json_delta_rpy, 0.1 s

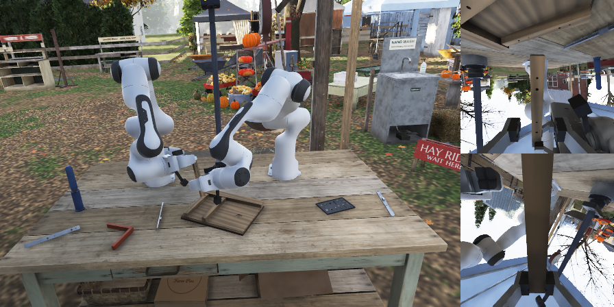R 361 -112 257, -59 80 -6, -73 -57 -39, 17. L 428 -59 181, -72 -57 -38, 60 -80 6, 40. Camera 1645 70 798, -93 -1 -38, 1 100 -5

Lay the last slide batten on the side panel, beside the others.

{"right": {"position": {"x": 0.0, "y": 0.1, "z": 0.0}, "grip": 0.00}, "left": {"position": {"x": -6.3, "y": -4.8, "z": -3.6}}}
